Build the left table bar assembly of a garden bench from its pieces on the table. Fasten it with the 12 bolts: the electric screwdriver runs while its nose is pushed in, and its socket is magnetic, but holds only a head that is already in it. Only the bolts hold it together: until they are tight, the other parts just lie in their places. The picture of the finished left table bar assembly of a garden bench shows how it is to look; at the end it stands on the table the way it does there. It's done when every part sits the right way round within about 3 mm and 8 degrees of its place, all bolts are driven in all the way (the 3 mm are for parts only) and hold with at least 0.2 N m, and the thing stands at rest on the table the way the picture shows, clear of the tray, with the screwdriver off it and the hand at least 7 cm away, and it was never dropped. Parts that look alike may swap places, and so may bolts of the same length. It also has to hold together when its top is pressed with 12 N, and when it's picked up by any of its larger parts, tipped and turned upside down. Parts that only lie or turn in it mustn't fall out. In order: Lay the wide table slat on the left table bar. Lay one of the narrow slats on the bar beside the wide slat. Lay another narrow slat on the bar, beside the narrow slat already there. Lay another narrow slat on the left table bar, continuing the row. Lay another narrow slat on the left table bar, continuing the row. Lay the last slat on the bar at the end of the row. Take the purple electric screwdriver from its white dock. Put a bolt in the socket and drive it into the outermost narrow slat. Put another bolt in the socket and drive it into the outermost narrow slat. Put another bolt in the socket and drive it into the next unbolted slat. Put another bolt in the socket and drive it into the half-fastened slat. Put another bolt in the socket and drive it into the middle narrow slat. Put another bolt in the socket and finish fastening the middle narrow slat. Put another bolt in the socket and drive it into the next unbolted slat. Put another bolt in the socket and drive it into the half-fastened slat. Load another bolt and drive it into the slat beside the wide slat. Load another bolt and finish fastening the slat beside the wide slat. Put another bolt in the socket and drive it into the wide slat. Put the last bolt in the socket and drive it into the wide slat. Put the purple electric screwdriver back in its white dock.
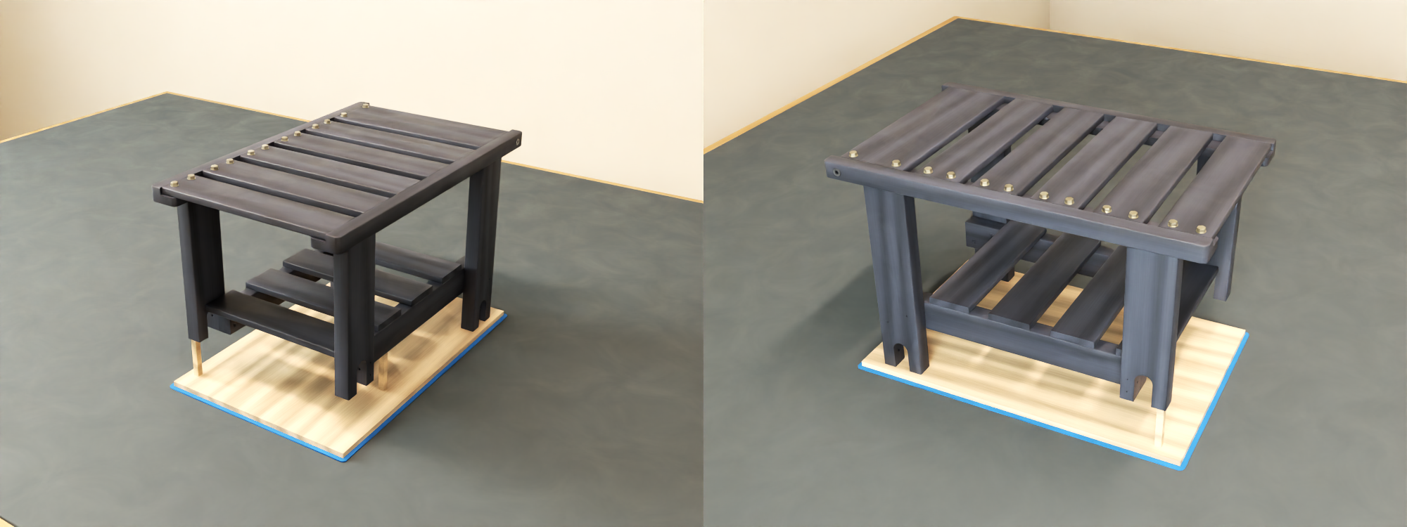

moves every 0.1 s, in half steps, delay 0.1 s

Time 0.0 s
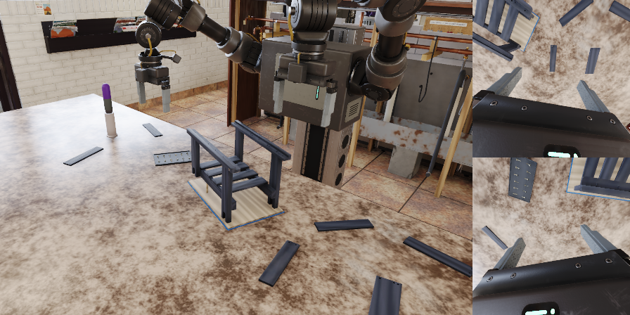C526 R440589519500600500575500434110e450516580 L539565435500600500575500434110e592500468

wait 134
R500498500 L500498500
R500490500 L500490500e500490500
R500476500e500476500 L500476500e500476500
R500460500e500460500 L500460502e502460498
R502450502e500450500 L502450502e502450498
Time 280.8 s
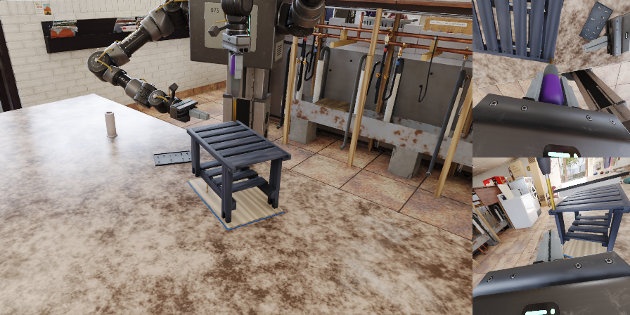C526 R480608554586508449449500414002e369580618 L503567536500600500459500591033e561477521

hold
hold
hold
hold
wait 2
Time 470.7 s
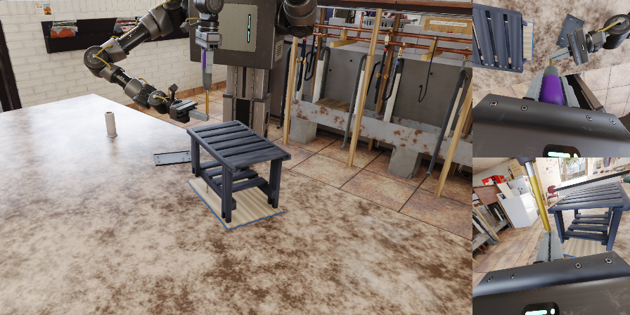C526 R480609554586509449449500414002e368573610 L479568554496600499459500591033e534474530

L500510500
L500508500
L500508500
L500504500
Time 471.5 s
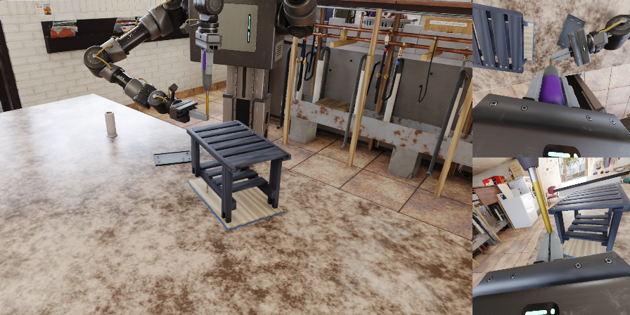C526 R480609554586509449449500414001e368573610 L479568554496600498459500591033e533474530

L500498502
hold
L500498502
hold
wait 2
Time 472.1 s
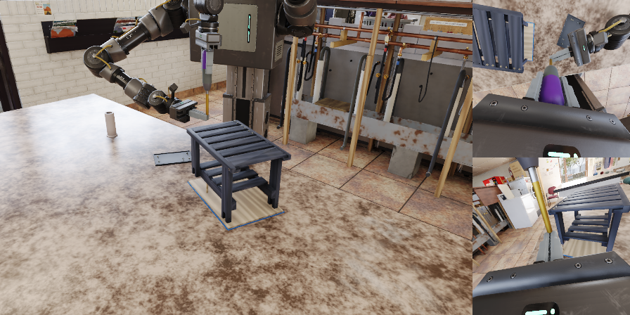C526 R480609554586508449449500414001e368573610 L479568554496600498459500591033e533474530

hold
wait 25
R500500500500500502515
R500500500500500502512
R502500500500500500500
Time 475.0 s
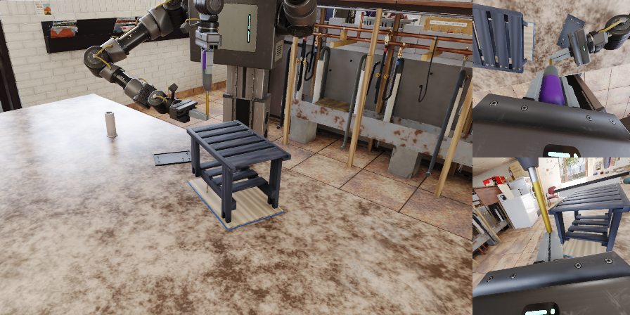C526 R480609554586509449449500414005e368573610 L479568554496600498459500591033e533474530

hold
R496500504502500500500 L500494500
R488498508508500500500 L500488500
R478502510524502496500 L500480500
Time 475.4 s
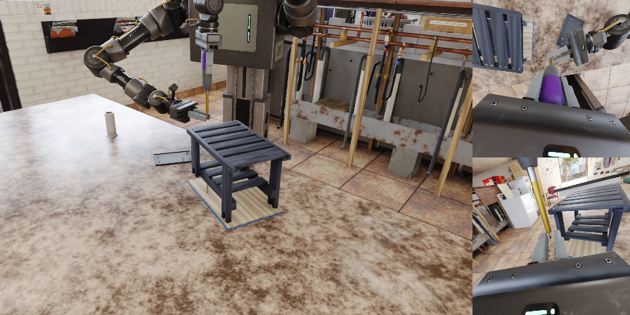C526 R479609554586509449449501414013e368573611 L479568554496600499459500591033e534474530

R474508510546506492500 L502474502
R474516508564512491496e480466502 L504470498
R478520504572514489500 L506470492
R480526500576518489500 L520472474e534482502
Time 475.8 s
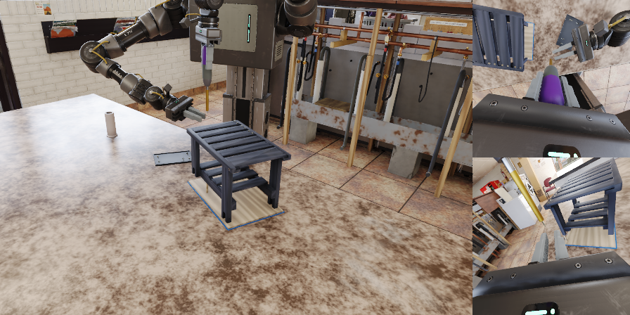C526 R475611556584521450446531422009e364567612 L479563554496600499459500591033e536471531

R482526496576522489500 L542478448
R484526496576526491500 L563484429
R488526496574528491500 L575488417
R490524496572530491500e502468468 L577490417
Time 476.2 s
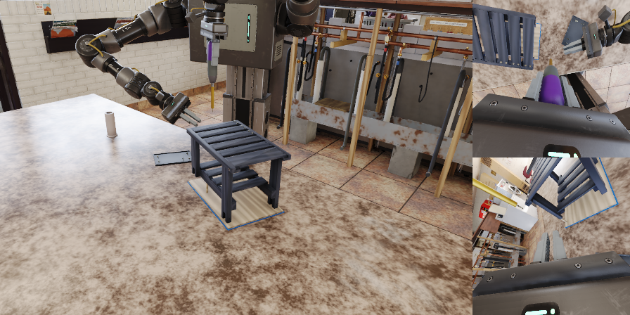C526 R471616555579540453440568458009e363561609 L488559543496600499459499591033e551470527

R488524496570534493500 L575492419e586504489
R486524496570538495500 L573492423
R488524498568542495500 L573490423
R488524498566544495500 L573492421
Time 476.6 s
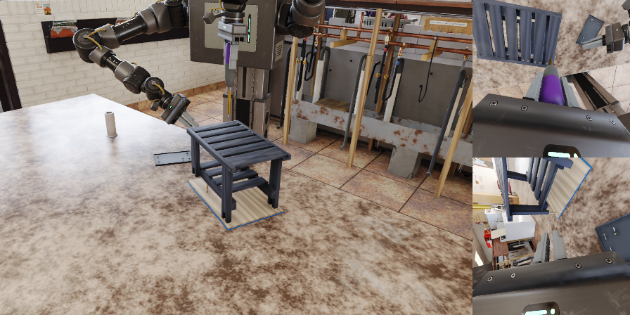C526 R468621555571557458441580509009e364555602 L502558527496600499459499591033e567472525

R488522496564546497500 L571492417
R488522496562550497500e522464450 L569498417e556510503
R488522496560554499500 L563506425
R488522498558556501500 L549516444
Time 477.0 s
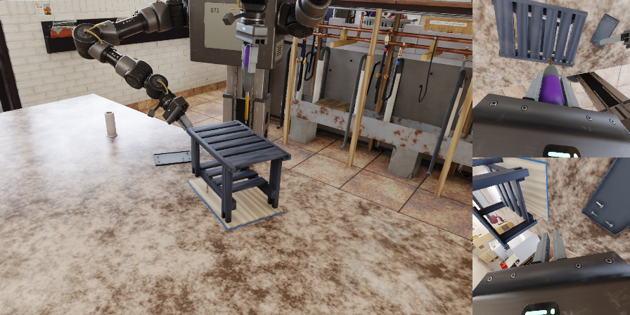C526 R466626554561571464455568559009e368549593 L516557510496600499459499591033e579474525

R488520496556558503500 L526524468
R488522498554560503500 L510524488
R486524498550562504500 L500516498
R486524500548564504500 L498506500
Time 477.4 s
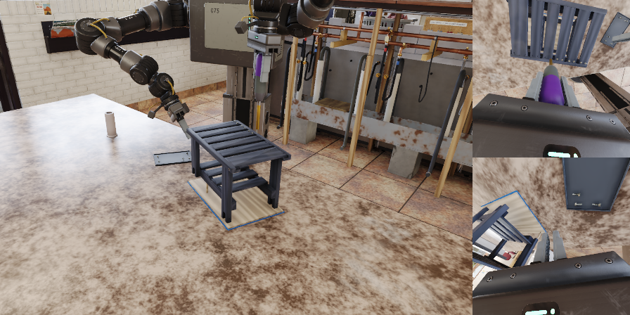C526 R463630553547584472486539591009e375545583 L521562504496600499459500591033e581478523

R488522500546566506500e550478448 L500502500
R490522502542568508500
R490522500540568512500 L502500500
R490524500536570512500
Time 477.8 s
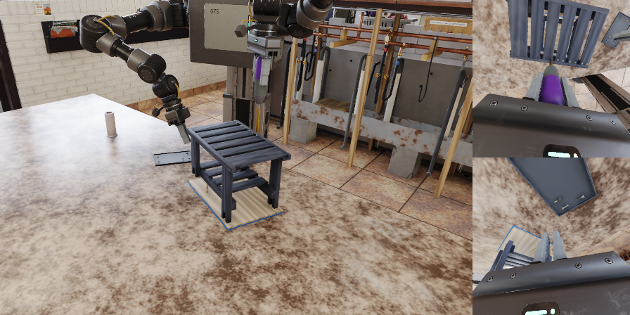C526 R461635553532593481528510595009e384542574 L521563504496600499459500591033e581479523

R488524498534570514500 L500500502
R488526500530572516500e558498463 L498500502
R488524500528574518500 L500500502
R492528502524574518500 L500502500
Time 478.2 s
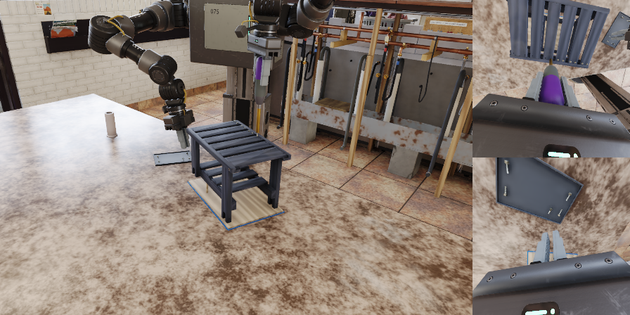C526 R459640553516598490569496572009e395542567 L521563504496600499459500591033e581478522

R494530504520572520500 L502504500
R494528504514558516500 L500506500
R496524502508540512500e536514486 L500508500
R498518500504520506500 L500508500
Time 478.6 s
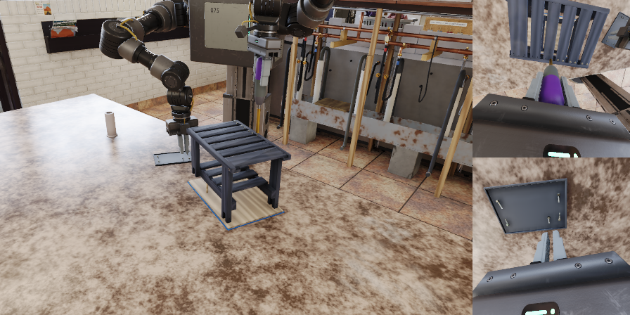C526 R457645553502600499594499534009e404546563 L521564504496600499459500591033e581479522

R500510500502508504500 L500508500
hold
hold
hold
